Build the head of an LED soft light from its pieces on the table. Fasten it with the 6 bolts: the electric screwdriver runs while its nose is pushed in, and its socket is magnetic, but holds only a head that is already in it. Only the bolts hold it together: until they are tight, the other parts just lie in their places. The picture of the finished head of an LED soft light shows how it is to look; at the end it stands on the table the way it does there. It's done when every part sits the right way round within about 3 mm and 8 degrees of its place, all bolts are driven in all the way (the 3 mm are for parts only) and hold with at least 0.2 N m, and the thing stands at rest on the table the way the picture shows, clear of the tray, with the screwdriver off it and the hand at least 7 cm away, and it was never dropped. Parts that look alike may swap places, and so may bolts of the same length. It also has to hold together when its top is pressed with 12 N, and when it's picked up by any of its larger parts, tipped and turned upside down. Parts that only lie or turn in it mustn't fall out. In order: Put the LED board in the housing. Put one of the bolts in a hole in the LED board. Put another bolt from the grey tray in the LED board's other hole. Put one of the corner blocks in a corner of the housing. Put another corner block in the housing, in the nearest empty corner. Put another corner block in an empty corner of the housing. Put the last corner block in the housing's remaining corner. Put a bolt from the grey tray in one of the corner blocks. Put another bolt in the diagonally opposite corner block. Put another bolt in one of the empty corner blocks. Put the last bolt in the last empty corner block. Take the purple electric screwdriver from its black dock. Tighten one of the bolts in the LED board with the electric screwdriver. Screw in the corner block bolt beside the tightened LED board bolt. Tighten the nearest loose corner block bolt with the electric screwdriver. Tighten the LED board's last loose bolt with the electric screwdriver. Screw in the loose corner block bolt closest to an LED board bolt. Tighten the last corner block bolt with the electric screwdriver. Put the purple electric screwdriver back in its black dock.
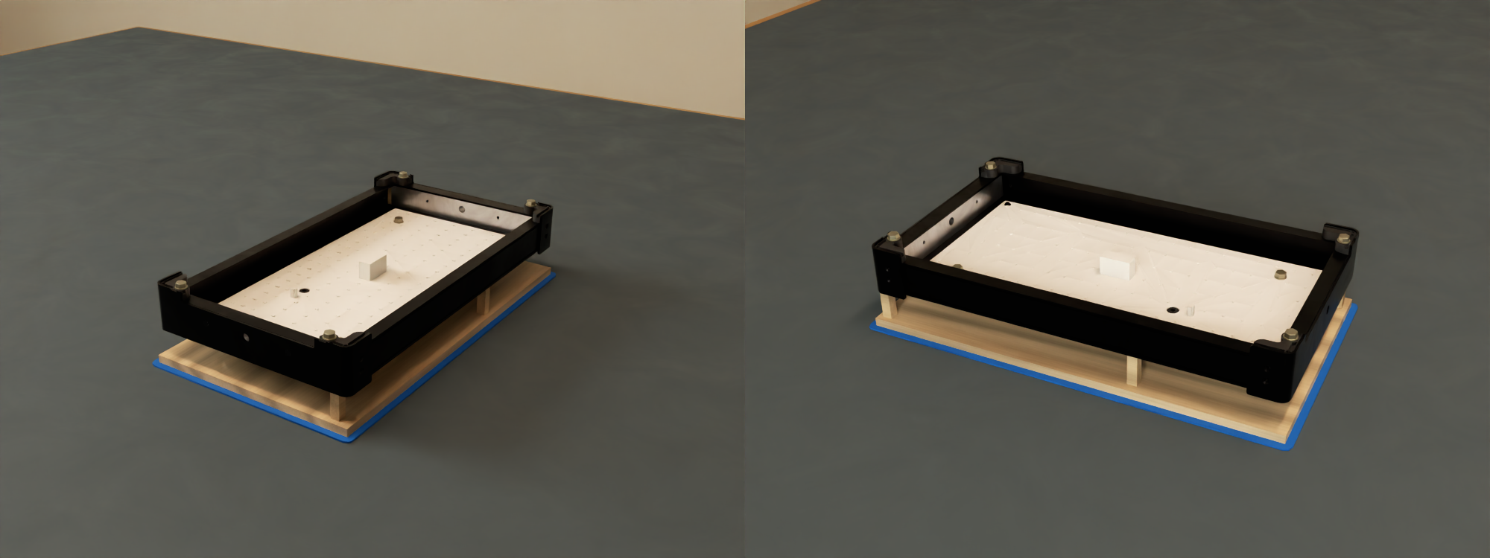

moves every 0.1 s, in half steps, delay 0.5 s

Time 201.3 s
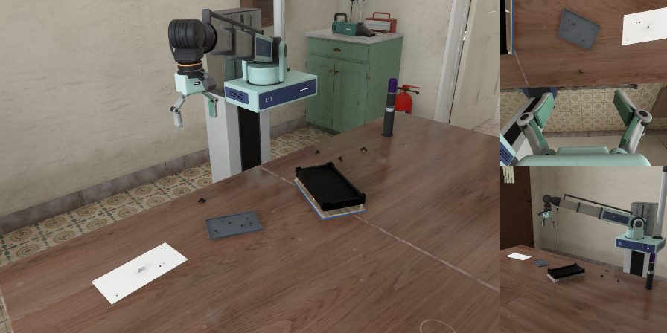C527 R457595505500600500421500439096e465544529

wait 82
R499500498500500500497
R495508489
R488518475500498500492
R476532454
R466542439500498500495
R455552424500498500500
R448560414500496500495
R443560410
R444560407500496500494
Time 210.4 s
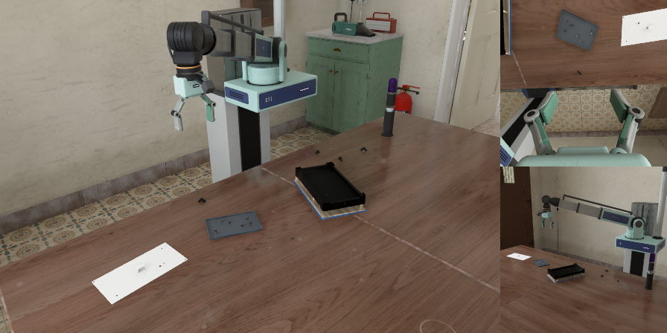C527 R456598502500600500421500438088e463546525

R446558406498496501500
R446560406498496501495
R447560408498496501500
R447560408500496500494
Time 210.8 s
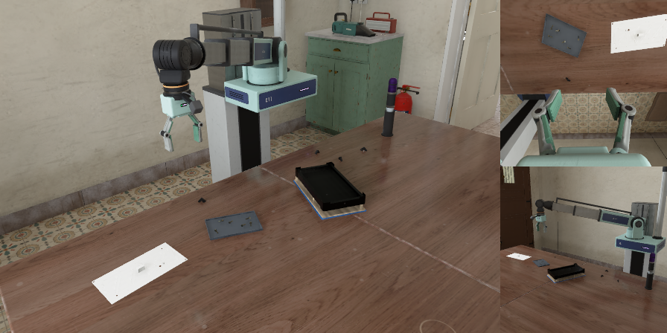C527 R447608487500600500422500437075e455554511

R448560410500496500500
R448562410500496500494
R446562411
R446564411498496501496
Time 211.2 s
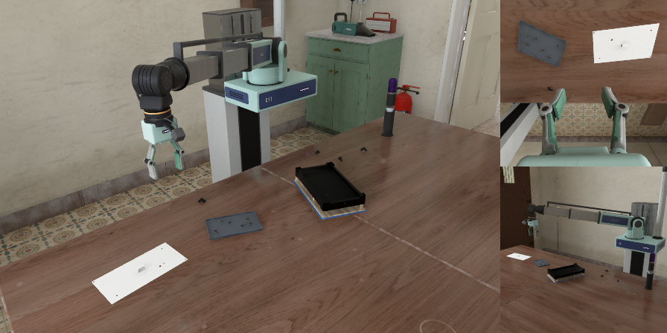C527 R437618471500600500424500435063e446563495

R448562414
R450558420498496501500
R462556434
R477556451500498500500
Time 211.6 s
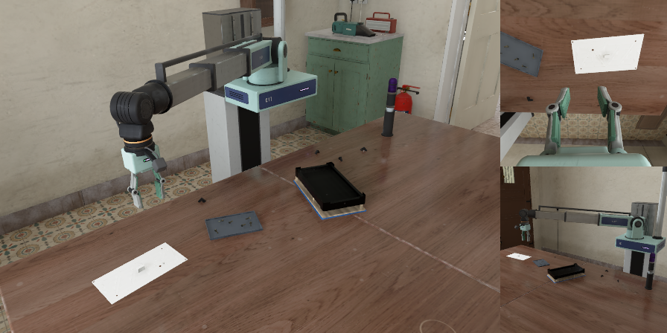C527 R428629455500600500425500433049e437573479

R491552473
R501542488500500500503
R503524496
hold
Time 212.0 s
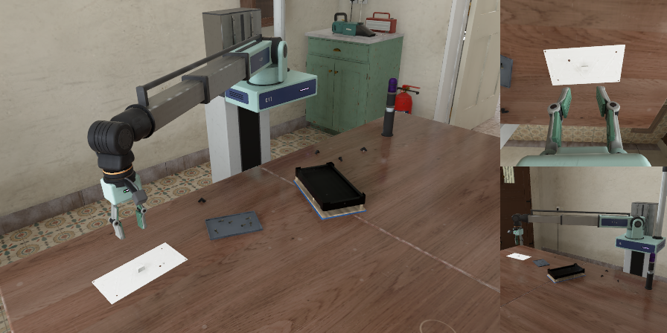C527 R419639441500600500427500432044e428582465

R500504500500500500494
hold
hold
hold
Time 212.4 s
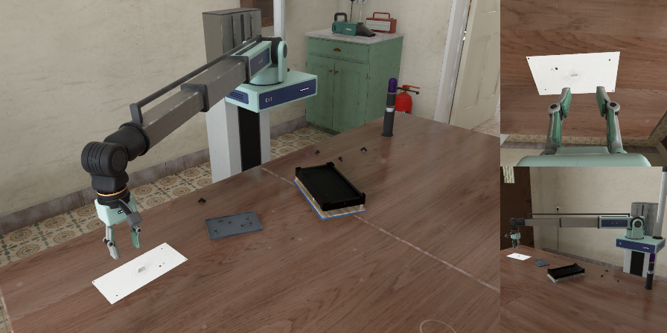C527 R418647438500600500427500432047e427589461

hold
hold
hold
hold
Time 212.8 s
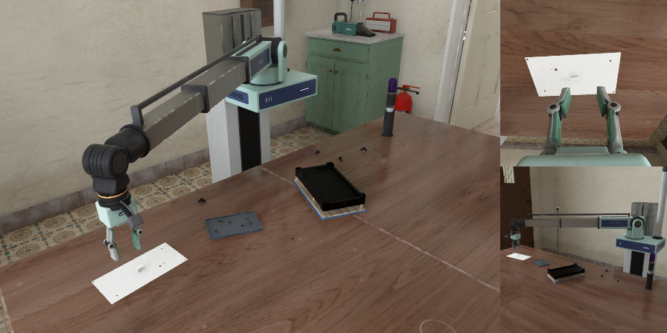C527 R418647438500600500427500432042e427590461

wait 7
R503506501500500500503
R509520505500500500503
R515534508500498500493
R519548513
R520552515500498500489
R515550513
R511544508
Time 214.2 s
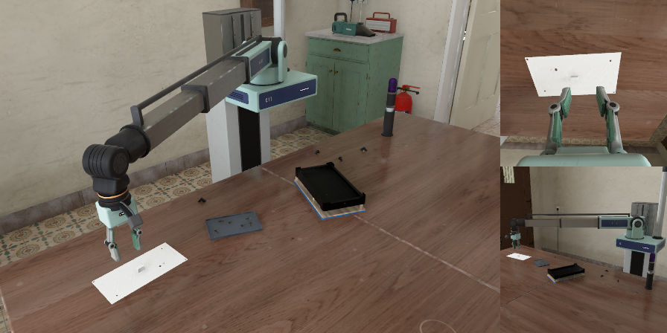C527 R419648438500600500427500432045e428591461

R503538505
R502528504
R499514503500500500503
R501506502500500500503
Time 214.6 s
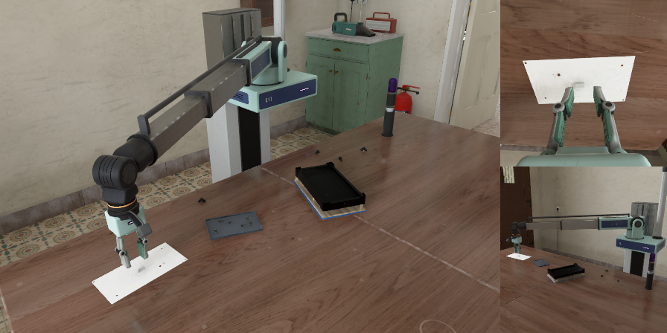C527 R422657440500600500428500431034e431598463

R500502500500500500496
hold
hold
hold
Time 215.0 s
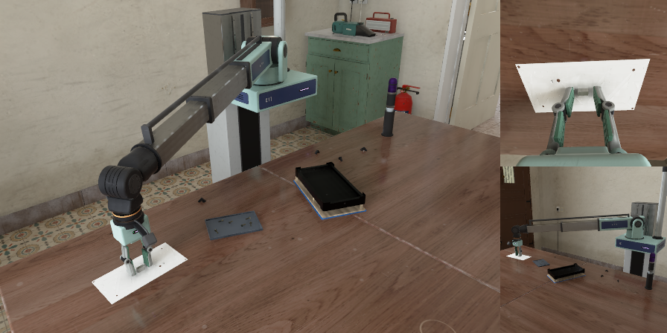C527 R423662441500600500428500431036e431603464

hold
hold
hold
hold
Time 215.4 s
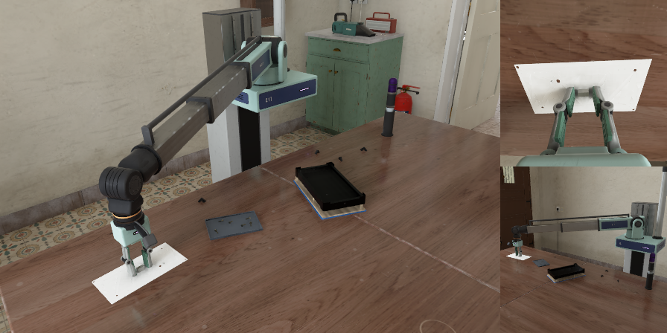C527 R423663441500600500428500431032e431603464

hold
hold
hold
hold
hold
R500500500500500500468
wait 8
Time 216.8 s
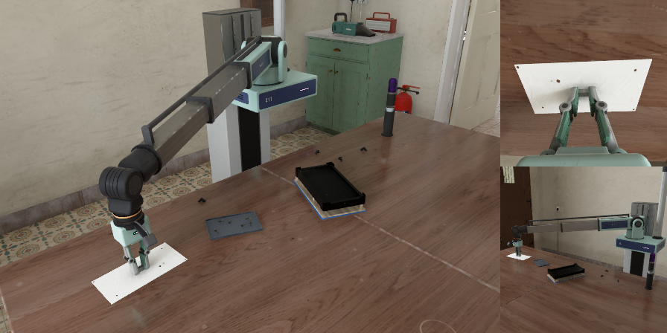C527 R423663441500600500428500431017e431603464

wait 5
R500488500
R500472500
R511452508500504500500
R527438518500512500500
R552444535500524500500
R576462548500536500500
R595480559500544500500
R606484564500548500500
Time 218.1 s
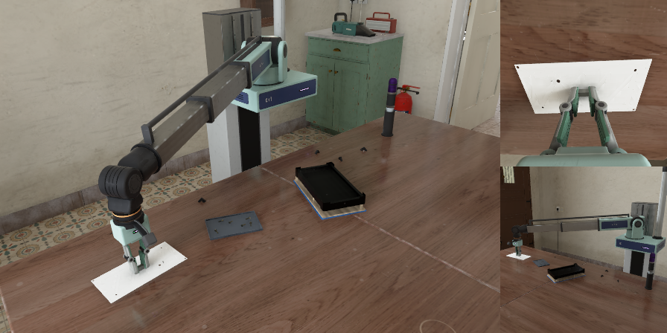C527 R423660441500600500428500431017e432600465

R609484565500550500500
R605484565500550500500
R604486563500550500500
R605488561502550499500
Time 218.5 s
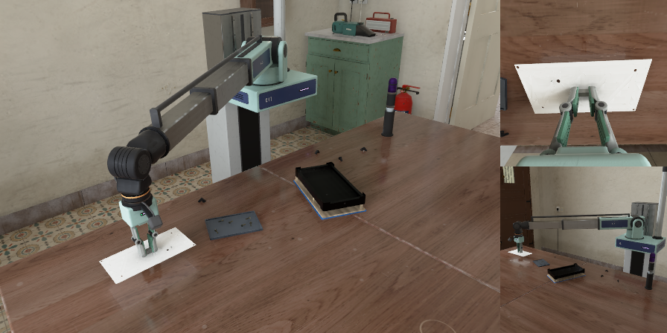C527 R432651447500600500418500443017e442593472

R606490562502548499500
R603490566502548499500
R602490569500548500500
R601488567499550498500
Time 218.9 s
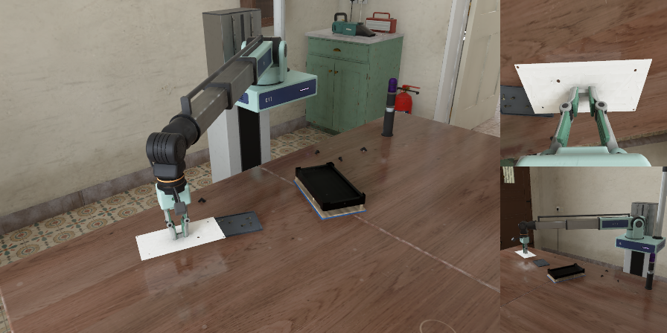C527 R451649458500600500405500470017e460590484

R602490564500550500500
R603492561500550500500
R604496563500550500500
R606498564499550498500
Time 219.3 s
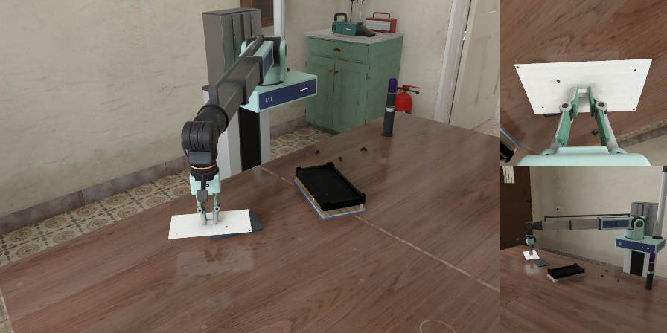C527 R469647469500600500400500499017e476589495

R607498566499550498500
R607498566502548499500
R609500565502548499500
R609502565502550499500
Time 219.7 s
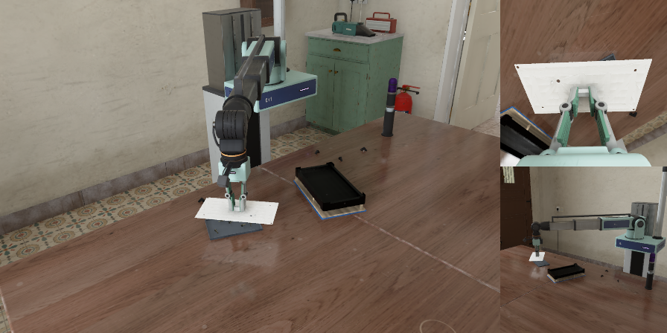C527 R487645481499600500404499529017e493587507

R610502567500550500500
R607500570500550500500
R605498570499550498500
R603496566499550498500
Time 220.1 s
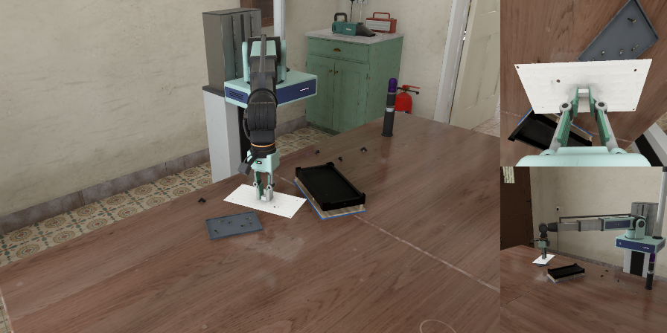C527 R506645492500600500417500556017e509587518

R600496561499548498500
R598496557502544499500
R587498551502540499500
R574500542502534499500
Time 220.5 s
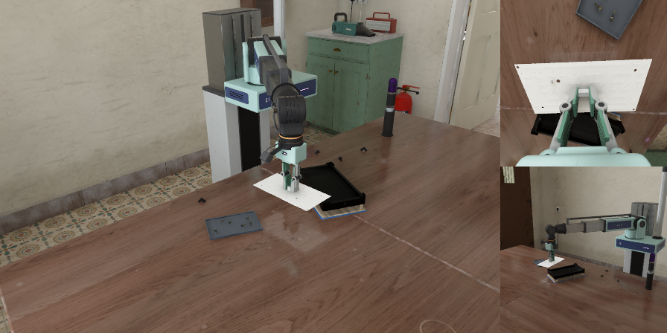C527 R525645504499600500438500578017e525587530

R552508530500526500500
R530518517
R512520507499506498500
R504514503
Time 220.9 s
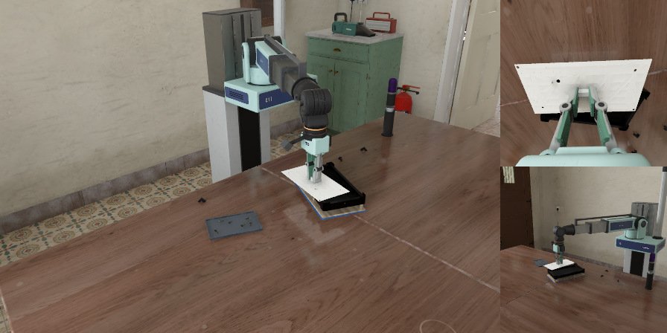C527 R543644514500600500462500593017e540587540

hold
hold
hold
hold
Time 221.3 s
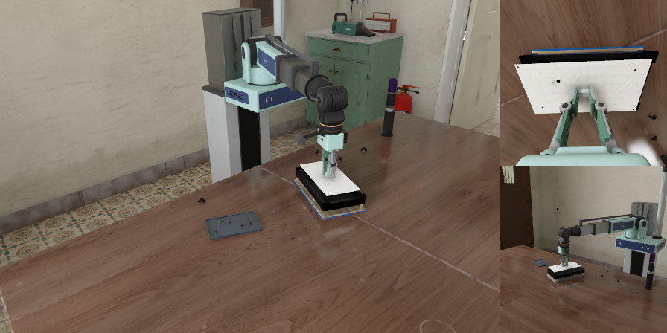C527 R552646519500600500476500597017e546589543

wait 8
R501502502
R500506509
R499510512
hold
R500504504
hold
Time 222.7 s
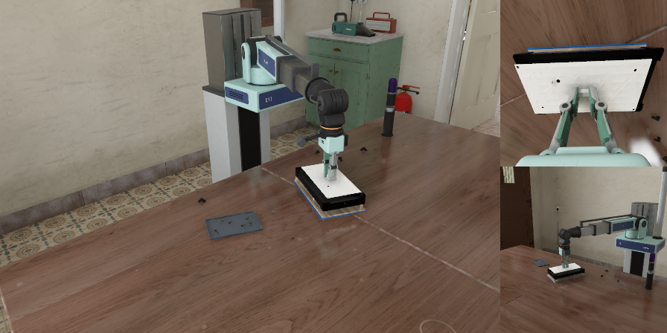C527 R552647520501600500476500597017e545589544

hold
hold
hold
hold
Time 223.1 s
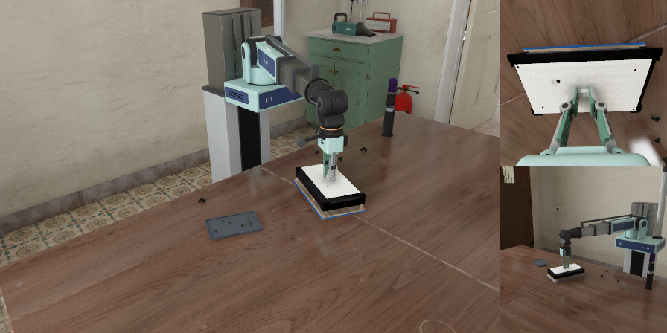C527 R552649521501600500476500597017e545590545

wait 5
R500504500
R498510501
R498514501
R498514501
R500512500
R501512502
R499514503
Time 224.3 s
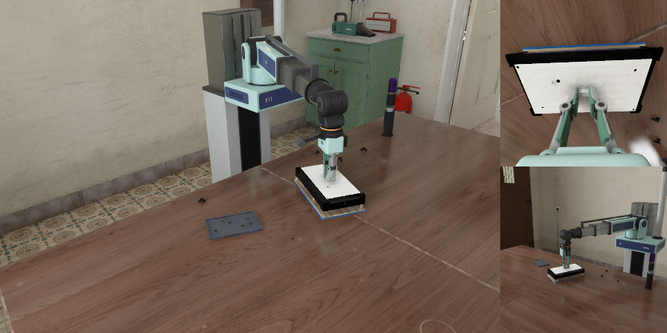C527 R552649521501600500476500597017e545591545

R499514503
R498514501
R500510500
R500506500
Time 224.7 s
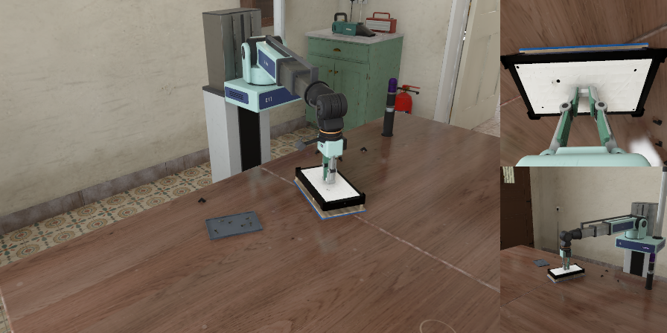C527 R552652521501600500476500597017e545593545

hold
R500502500
hold
hold
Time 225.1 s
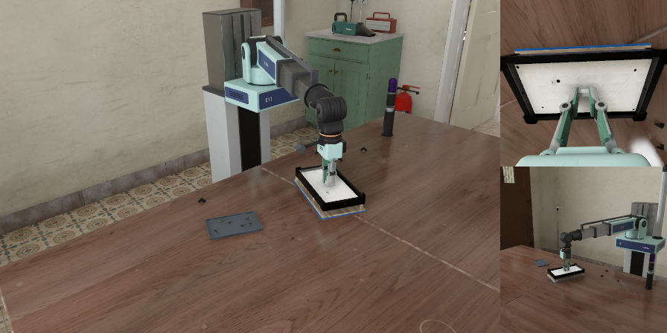C527 R551654522501600500476500597017e545595546

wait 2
R499500498
R499502498
hold
R500504500
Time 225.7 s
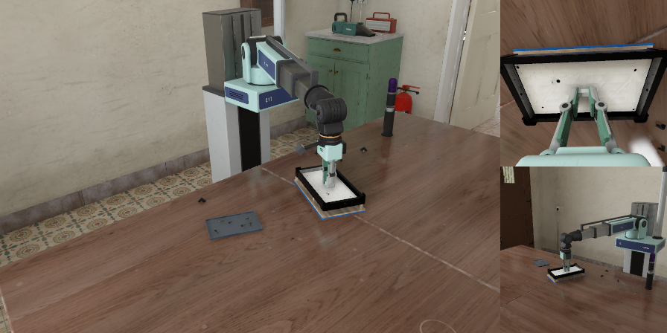C527 R552655522501600500476500597017e545595546

hold
R500504500
hold
R500504500
hold
R500504500
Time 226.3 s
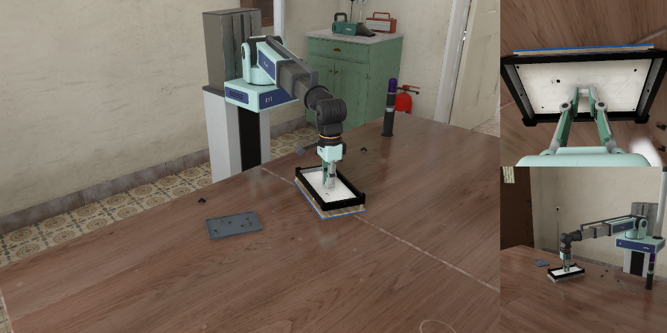C527 R551655522501600500476500597017e545596546

hold
hold
R500504500500500500500
hold
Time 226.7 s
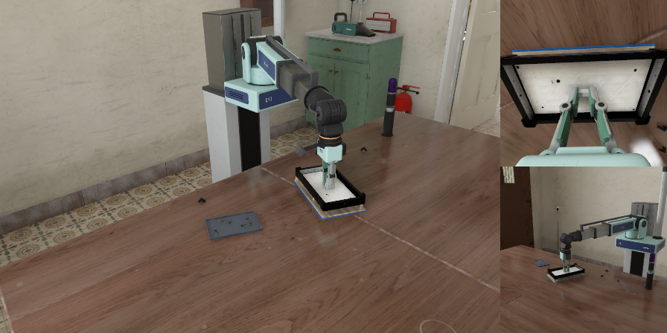C527 R551656522501600500476500597017e545596546

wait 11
R500502500500500500515
R500502500500500500513
hold
R500502500
hold
hold
hold
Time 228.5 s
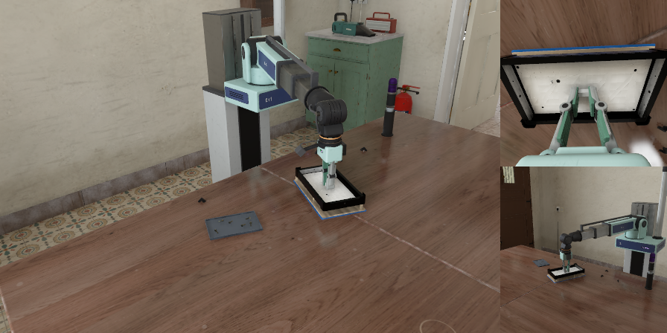C527 R551656522500600500476500597017e545596546

hold
hold
hold
hold
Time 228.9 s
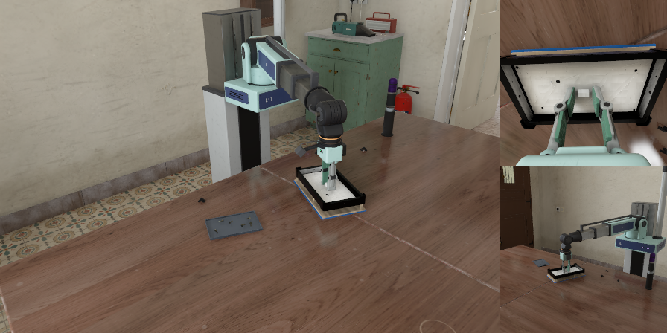C527 R551656522500600500476500597030e545596546

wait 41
R500494500
R500478500
R489462496500500500515
R467452487
R438450477500500500535
R415452466
R398456458501500497508
R389464449
R385474445
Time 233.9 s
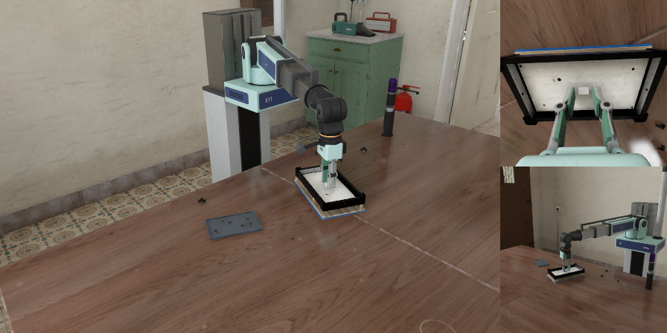C527 R551652521500600500476500597032e544592545

R387482441
R391490444502500499500
R389496445
R388500443501500497500
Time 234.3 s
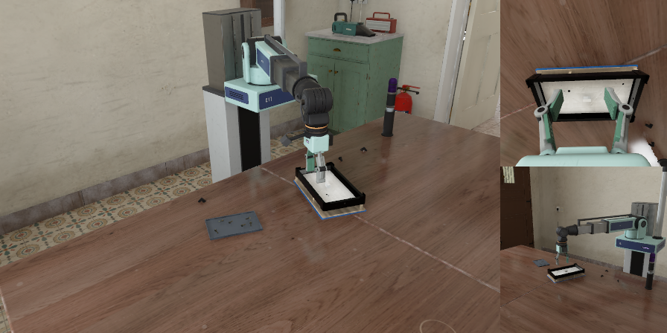C527 R536644515501600500476500597075e529585539

R388504443
R389510445500500496500
R389518445502500490500
R390524446504500485500
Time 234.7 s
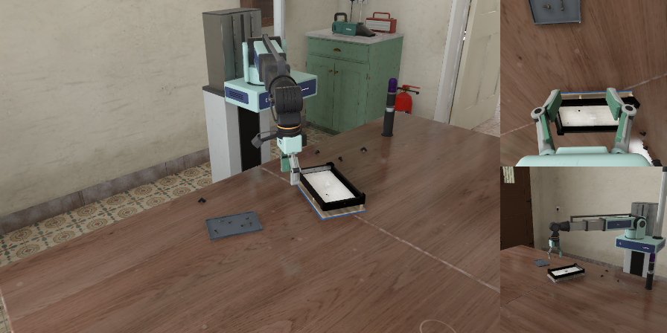C527 R516640506502600501476500597075e512583529

R396530450505500482500
R407534458506500480500
R421534465504500480500
R438532472503500483500
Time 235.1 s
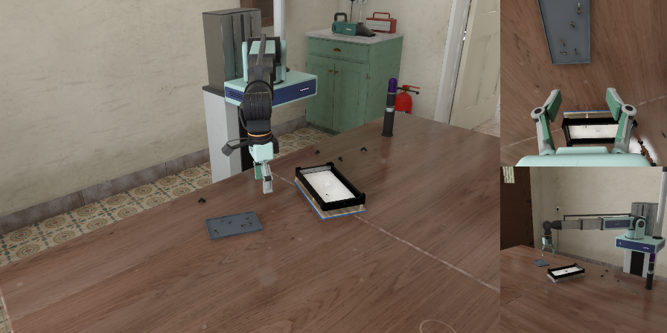C527 R496641496505600501476500597075e493585518

R458526478503500488500
R474520488503500492500
R488512493
R495506498
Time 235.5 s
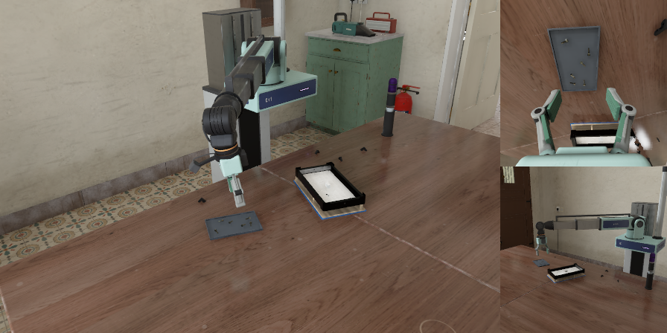C527 R479647488516599504476500597075e472590508

hold
hold
hold
hold
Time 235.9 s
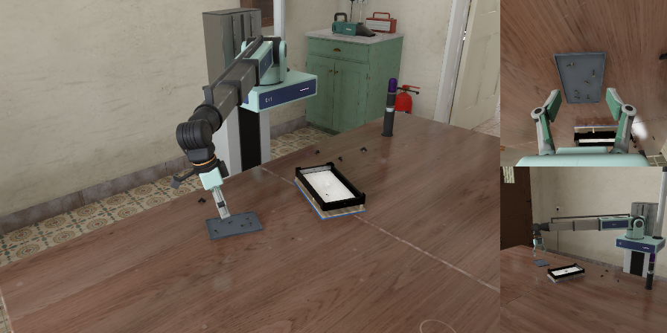C527 R471651484523597506476500597075e464594504

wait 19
R500490500
R501476502
R501464502
R500462500
R499472498
hold
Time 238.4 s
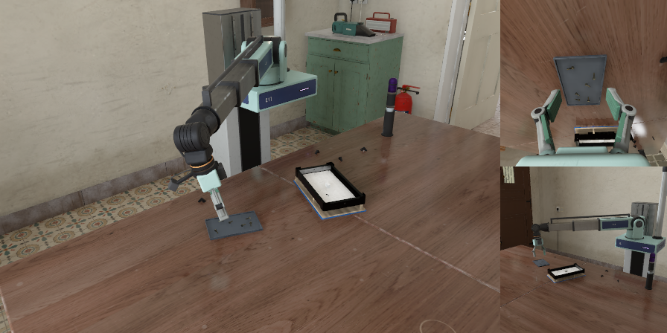C527 R471651484524597506476500597075e464594504

R500496500
hold
hold
hold
